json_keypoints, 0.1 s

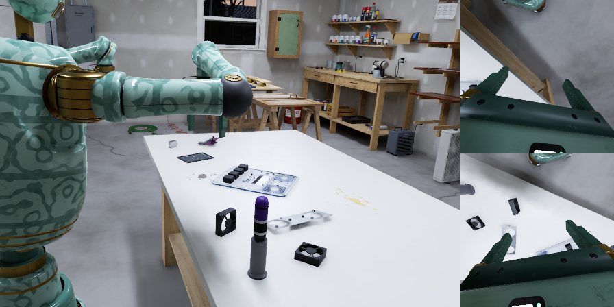R 466 -242 292, 0 0 -100, 0 100 0, 110. L 466 242 293, 0 0 -100, 0 100 0, 110. Base. Camera -397 -984 557, 77 58 -28, 61 -79 4
{"right": {"points": [465.8, -242.4, 412.3, 465.6, -307.5, 292.3, 465.9, -177.5, 292.3]}, "left": {"points": [465.7, 242.1, 413.0, 465.4, 307.0, 293.0, 465.6, 177.0, 293.1]}, "base": [0.0, 0.0, 0.000]}

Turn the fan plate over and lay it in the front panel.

{"right": {"points": [465.2, -242.5, 412.4, 465.1, -307.5, 292.5, 465.3, -177.5, 292.4]}, "left": {"points": [465.2, 242.0, 413.2, 465.0, 307.0, 293.2, 465.1, 177.0, 293.2]}, "base": [16.8, 1.1, -0.004]}
